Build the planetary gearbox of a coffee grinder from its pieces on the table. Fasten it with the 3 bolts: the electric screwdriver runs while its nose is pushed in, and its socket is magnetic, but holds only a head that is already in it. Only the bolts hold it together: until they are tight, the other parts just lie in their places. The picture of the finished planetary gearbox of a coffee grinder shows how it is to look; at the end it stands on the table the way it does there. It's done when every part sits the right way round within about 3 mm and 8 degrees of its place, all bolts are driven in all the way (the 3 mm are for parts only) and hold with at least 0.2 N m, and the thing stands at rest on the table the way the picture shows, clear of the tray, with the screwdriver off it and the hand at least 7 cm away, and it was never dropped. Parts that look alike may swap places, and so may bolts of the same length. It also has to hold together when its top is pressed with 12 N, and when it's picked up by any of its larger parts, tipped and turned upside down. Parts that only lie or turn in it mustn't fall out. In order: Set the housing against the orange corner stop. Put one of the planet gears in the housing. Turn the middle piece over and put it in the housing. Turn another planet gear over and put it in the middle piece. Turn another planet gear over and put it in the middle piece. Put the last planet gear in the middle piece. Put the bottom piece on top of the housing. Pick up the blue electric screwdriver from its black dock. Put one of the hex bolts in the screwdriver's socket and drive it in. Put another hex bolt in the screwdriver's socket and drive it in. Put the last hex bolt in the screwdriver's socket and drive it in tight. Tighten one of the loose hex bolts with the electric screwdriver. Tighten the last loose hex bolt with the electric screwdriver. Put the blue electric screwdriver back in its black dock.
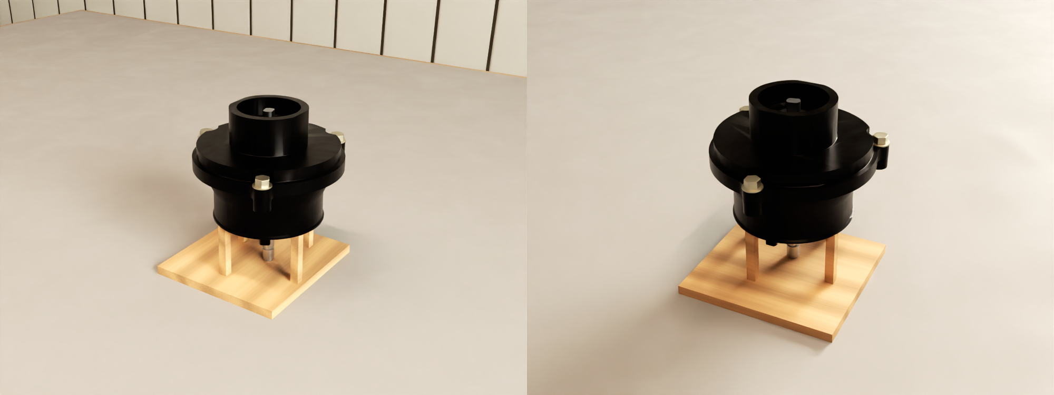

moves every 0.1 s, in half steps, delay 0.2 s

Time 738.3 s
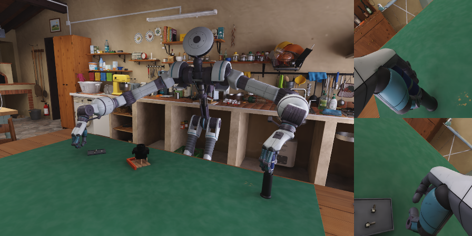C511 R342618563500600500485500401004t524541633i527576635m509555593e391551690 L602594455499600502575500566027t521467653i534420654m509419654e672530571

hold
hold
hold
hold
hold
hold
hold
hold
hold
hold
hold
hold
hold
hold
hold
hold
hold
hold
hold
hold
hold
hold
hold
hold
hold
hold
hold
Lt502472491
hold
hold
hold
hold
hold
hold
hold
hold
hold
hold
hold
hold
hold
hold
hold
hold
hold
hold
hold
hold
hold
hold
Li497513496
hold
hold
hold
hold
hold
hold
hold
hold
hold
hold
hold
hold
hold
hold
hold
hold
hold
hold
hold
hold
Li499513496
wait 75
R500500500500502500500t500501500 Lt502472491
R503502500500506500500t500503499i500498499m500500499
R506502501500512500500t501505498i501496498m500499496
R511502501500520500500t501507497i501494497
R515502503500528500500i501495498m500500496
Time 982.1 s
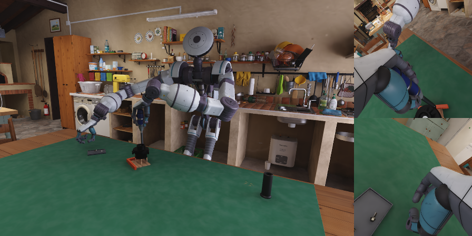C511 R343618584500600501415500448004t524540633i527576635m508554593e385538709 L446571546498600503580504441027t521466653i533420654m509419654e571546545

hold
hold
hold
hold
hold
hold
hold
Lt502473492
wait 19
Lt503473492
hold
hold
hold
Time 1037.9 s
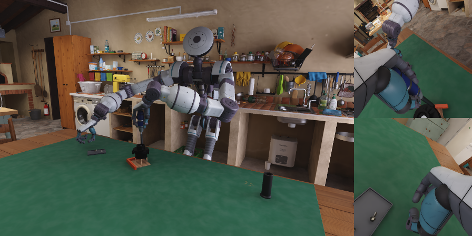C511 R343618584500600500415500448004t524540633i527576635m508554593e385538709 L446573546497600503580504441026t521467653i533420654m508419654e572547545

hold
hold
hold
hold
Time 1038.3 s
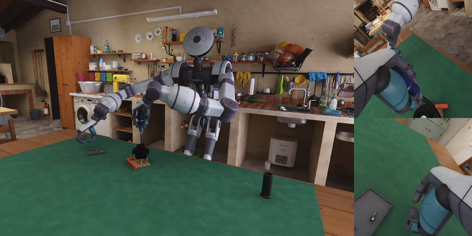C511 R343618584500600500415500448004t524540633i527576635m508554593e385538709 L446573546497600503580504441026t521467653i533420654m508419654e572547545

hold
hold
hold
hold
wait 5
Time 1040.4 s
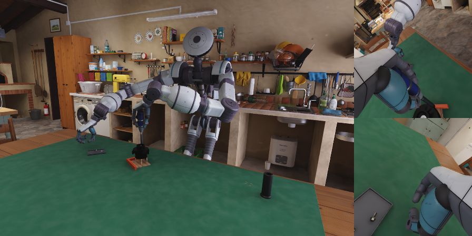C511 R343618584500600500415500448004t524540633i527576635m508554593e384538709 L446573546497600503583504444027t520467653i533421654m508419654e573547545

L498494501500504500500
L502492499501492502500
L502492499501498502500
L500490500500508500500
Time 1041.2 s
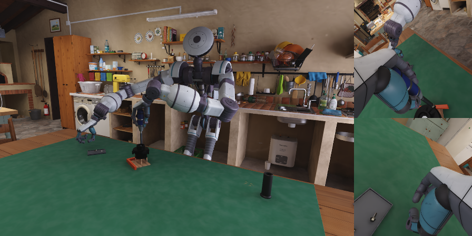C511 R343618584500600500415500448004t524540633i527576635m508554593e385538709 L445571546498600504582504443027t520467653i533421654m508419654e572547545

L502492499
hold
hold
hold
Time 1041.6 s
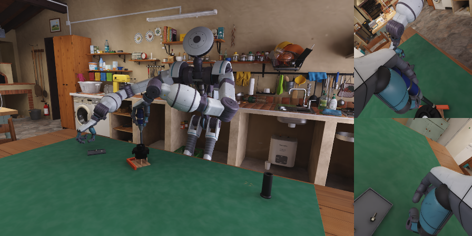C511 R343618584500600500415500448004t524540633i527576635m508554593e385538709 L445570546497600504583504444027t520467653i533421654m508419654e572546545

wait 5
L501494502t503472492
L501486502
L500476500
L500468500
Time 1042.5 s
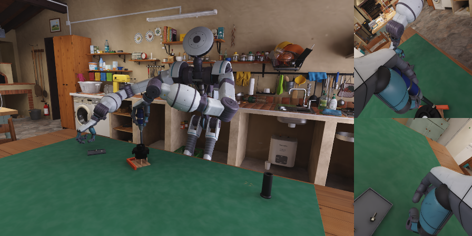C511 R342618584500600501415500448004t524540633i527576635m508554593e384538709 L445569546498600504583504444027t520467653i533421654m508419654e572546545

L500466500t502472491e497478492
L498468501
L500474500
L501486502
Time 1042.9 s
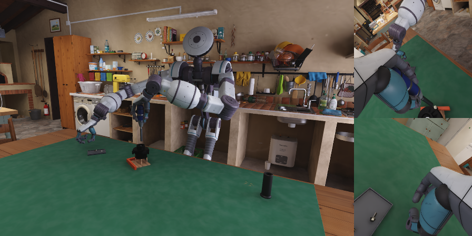C511 R342618584500600501415500448004t524540633i527576635m508554593e385538709 L445564546498600504583504444027t520467653i533421654m508419654e571543544

hold
hold
hold
hold
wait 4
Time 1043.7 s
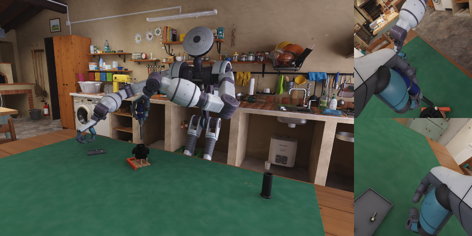C511 R343618584500600501415500448004t524540633i527576635m508554593e385538709 L445561546498600504583504444027t520467653i533421654m509419654e571542543

hold
hold
hold
hold
hold
hold
hold
hold
hold
hold
hold
hold
hold
hold
hold
hold
Lm500513495
hold
hold
hold
hold
hold
hold
hold
hold
hold
hold
Lt503472491
hold
hold
hold
hold
hold
hold
hold
hold
hold
hold
hold
hold
hold
hold
hold
Lt502472491
hold
hold
hold
hold
hold
hold
hold
hold
hold
hold
hold
hold
hold
hold
hold
hold
hold
hold
hold
hold
hold
hold
hold
hold
hold
hold
hold
hold
hold
hold
hold
hold
hold
hold
hold
hold
hold
hold
hold
Li498512496
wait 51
Li499512496
hold
hold
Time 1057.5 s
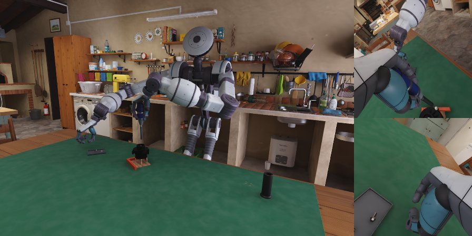C511 R343618584500600501415500448004t524540633i527576635m508554593e385538709 L445561546498600504583504444027t521467653i533420654m509419654e571542543

R504500499499500498500t500501500
R516500498495502496500t501504499i501497499m500500498
R534504494488506494500t501507498i501494498m501500496
R554508488481510492500t501509496i501492496
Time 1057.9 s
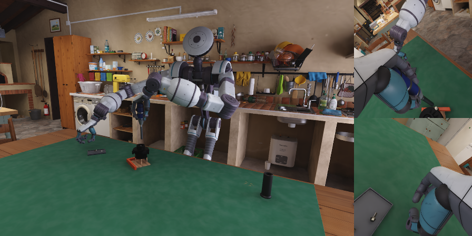C511 R343618584500600500415500448004t524540633i527576635m508554593e385538709 L445561546498600504583504444026t521467653i534421654m509419654e571542543

R573512484476512488500t501507497i501494497m500500496
R585512479471514485500t499496502i499504502m500500503
R585516479472514484500m500500503 Lt503472491
R571520480477512487500e509522511
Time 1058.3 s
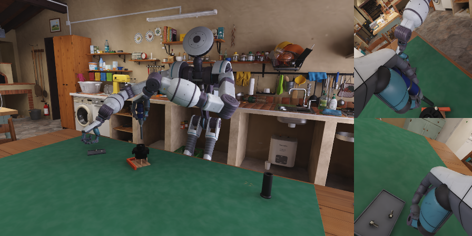C511 R354619581505599487411499454000t525549630i528569632m509554589e386540713 L445561546498600504583504444026t521467653i534421654m509419654e571542543

R550524486483508491500m500501502
R530526490488504494500
R515524496
R504520499
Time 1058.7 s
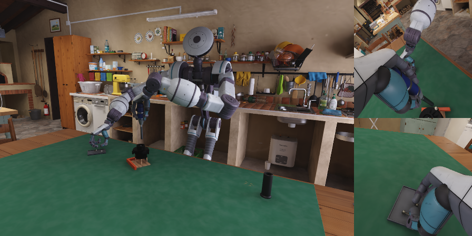C511 R368623576512595471408500461001t524543633i527574635m509554592e388545715 L446561546498600504583504444026t521467653i534421654m509419654e571542543

R500510500
R500504500
hold
hold
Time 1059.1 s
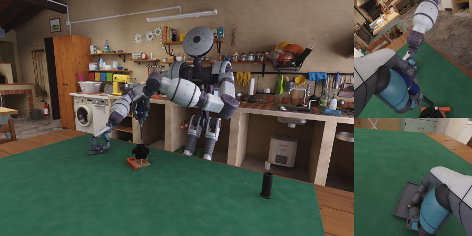C511 R371627575513594467407500462002t524542633i527575635m509555593e389548715 L445561546498600504583504444026t521467653i534421654m509419654e571542543

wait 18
Li497512496
hold
hold
hold
hold
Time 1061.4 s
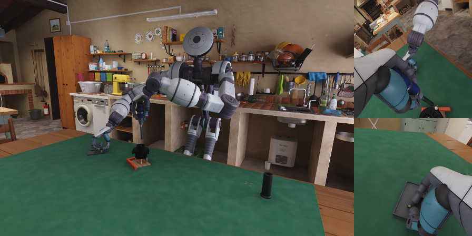C511 R371627575513594468407500462002t524542633i527575635m509555593e389548715 L445561546498600504583504444027t521467653i533420654m509419654e571542543

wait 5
Lt503471491
R502502499
R502504499
hold
R500504500
hold
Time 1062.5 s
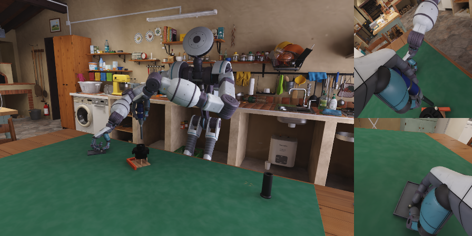C511 R371628575513594468407500462002t524542633i527575635m509555593e389548715 L445561546498600504583504444027t521467653i533420654m509419654e571542543

R501504502
hold
R500504500
hold
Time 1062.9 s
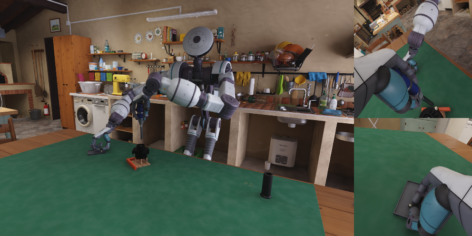C511 R371629575513594468407500462002t524542633i527575635m509555593e389549715 L445561546498600504583504444027t521467653i533420654m509419654e571542543

R500502500
R500500500
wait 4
Lt502471491
Rt501499501
hold
hold
hold
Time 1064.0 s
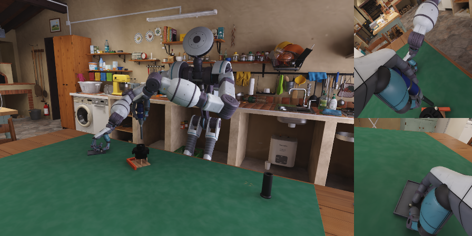C511 R371629575513594468407500462002t524542633i527575635m509555593e389549715 L445561546498600504583504444027t521467653i533420654m509419654e571542543

hold
Rt499502500i500498500
Rt499502499m500500499
Rt500504498i501497499m500500496
Rt501506498i501495498m500499496
R500502500t500504499i500497499m500500496
Rt500504499i500497499m500500496
Rt500501500i500499500m500500496
R501500502t500503499i500497499m500500496
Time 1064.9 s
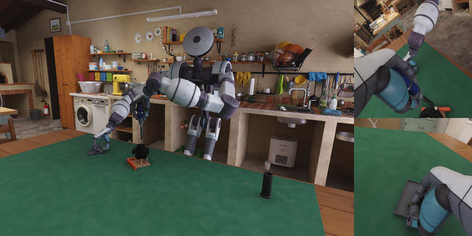C511 R371629575513594468407500462000t525548632i527570634m509554589e389549715 L445561546498600504583504444027t521467653i533420654m509419654e571542543

Rm500500496
R500502500m500500496
R500502500t500503499i500497499m500500496
R500502500m500500496 Li498512497
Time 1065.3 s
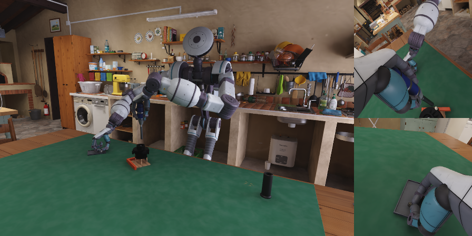C511 R371629575513594468407500462000t524549632i528569634m509555584e389549715 L445561546498600504583504444027t521467653i533420654m509419654e571542543

Rm500501497
hold
Rt501503499i501496499 Lt501472491
hold
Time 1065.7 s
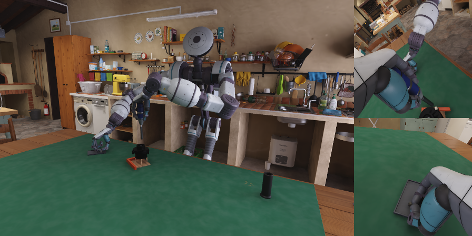C511 R371630575513594467407500462000t524549632i528569634m509555579e390549715 L445561546498600504583504444027t521467653i533420655m509419654e571542543

hold
hold
Rt500504499
Lt502472491
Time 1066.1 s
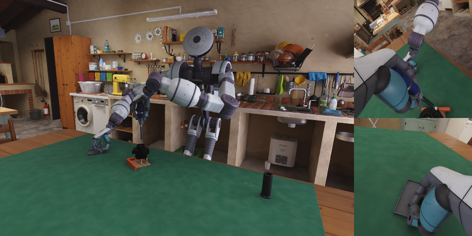C511 R371630575513594468407500462000t525549632i528568635m509556579e390549715 L445561546498600504583504444027t521466653i533420655m509419654e571542543

hold
R500504500e563608522
hold
R497508510500502500500t501504498i501495497
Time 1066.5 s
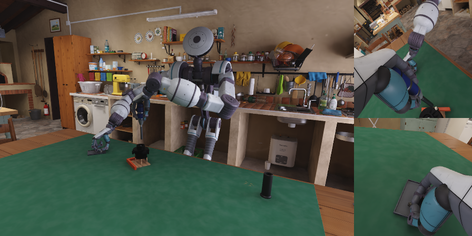C511 R371630575513594467407500462000t524549632i528568635m509556579e390549715 L446561546498600504583504444027t521466653i533420655m509419654e571542543

hold
hold
hold
Ri500495498
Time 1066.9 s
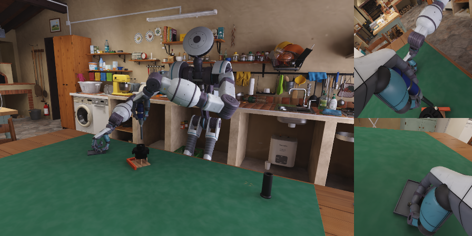C511 R371630575513594467407500462000t525550632i528568635m509556579e397562717 L446561546498600504583504444027t521466653i533420655m509419654e571542543

hold
hold
hold
hold
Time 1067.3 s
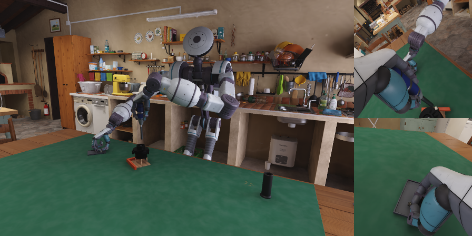C511 R371630575513594467407500462000t525550632i528568635m509556579e397562718 L446561546498600504583504444027t521466653i533420655m509419654e571542543

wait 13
Ri501495497
hold
hold
hold
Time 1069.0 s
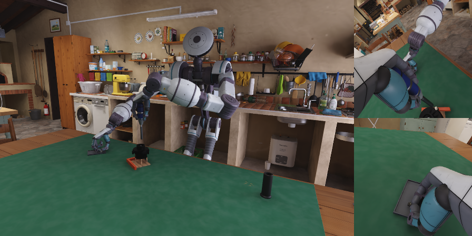C511 R371630575513594467407500462000t525549632i527568635m509556579e397562718 L446561546498600504583504444027t521466653i533420655m509419654e571542543

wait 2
R502500499 L494490499500496500500
R502494499 L487480500500492500500
R500486500 L473464501500484500500t503472491
R500478500 L463450501500474500500
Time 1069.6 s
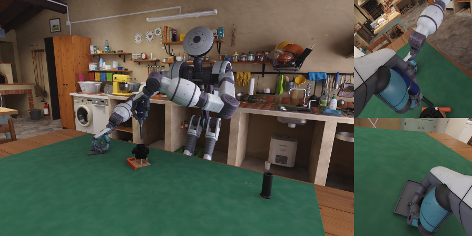C511 R371629575513594467407500462000t525549632i527568635m509556579e397562718 L445560546498600504584504445027t521466653i533420655m509419654e571542543

R506472498494500499500 L454440503498468501500
R515468493488502497500 L450436501498466501500
R526468488479504493500 L446432499500464500500t502472491
R537468482473506491500 L446428502498464501500
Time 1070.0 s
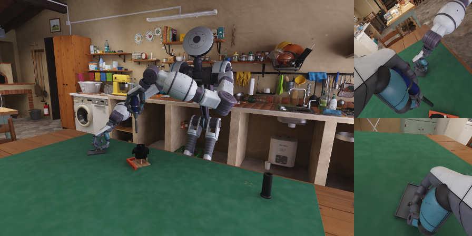C511 R372625574513593465407499463000t525549632i527568635m509556579e397561718 L436550546497600503593504463027t521466653i533420655m509419654e566537542

R544470481467506490500 L450440501498466501500
R545468480464506490500e524528527 L458454502498472501500
R545470480464506490500t500504499 L470476500498480501500
R546470477464506490500 L480494500498486501500
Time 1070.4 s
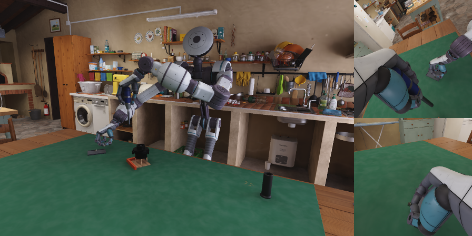C511 R380617570517582446406498467000t525549632i527568635m509556579e400565723 L425537546497600503599503487027t521466653i533420655m509419654e557528542

R547472476464506490500 L492506499
R549470475461506489500 L499506498e506500498
R552470475461508489500 L502504499
R552472475461508489500e584582498
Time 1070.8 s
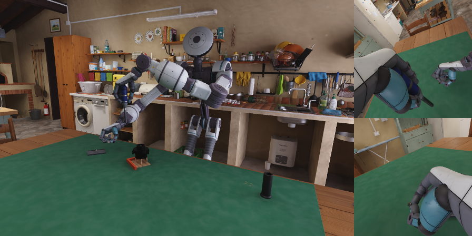C511 R390610564520565426404497471000t525550633i527568635m509556579e407574726 L422536546496600502600504495027t521466653i533420655m509419654e554526543

R547472476463506491500t500504498 L501498502
R544474476463506491500
R547474476464508490500
R550474474461508489500
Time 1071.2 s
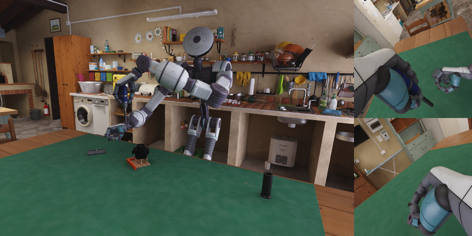C511 R400602558520541411403496477000t525550633i527568635m509556579e423589726 L422537546496600502600504495027t521466653i533420655m509419654e554526542

R552472472461508489500
R551474471461508489500e655576445
R551472471461508489500e661564436
R551474471461508489500e661550431
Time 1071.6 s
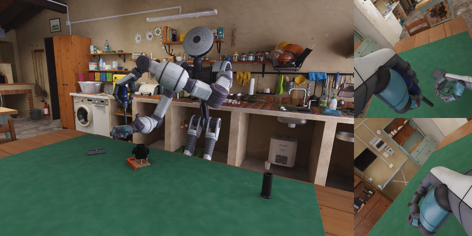C511 R409596553518518403402498481000t525550633i527568635m509556579e449607720 L422537546496600502600504495027t521466653i533420655m509419654e554526542

R546476474464508490500
R541482478471506492500
R532486483478504494500
R520490487485504497500
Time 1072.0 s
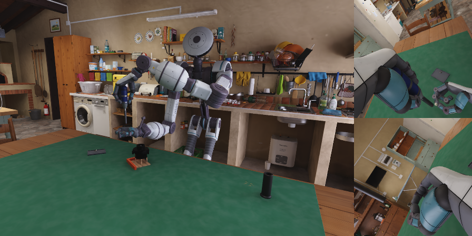C511 R419589546513489401401502487000t524550633i527568635m509556579e479617706 L422537546496600502600504495027t521466653i533420655m509419654e554526542

R508496494
hold
R501498502499500498500
hold
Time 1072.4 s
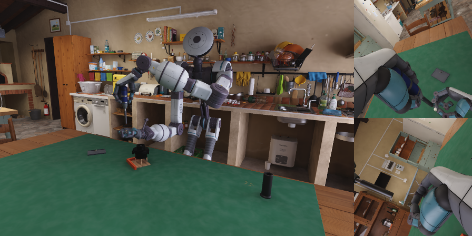C511 R423586544511480403401502489000t524550633i527568635m509556579e497618697 L422537546496600502600504495027t521466653i533420655m509419654e554526542

hold
R500500500
hold
hold
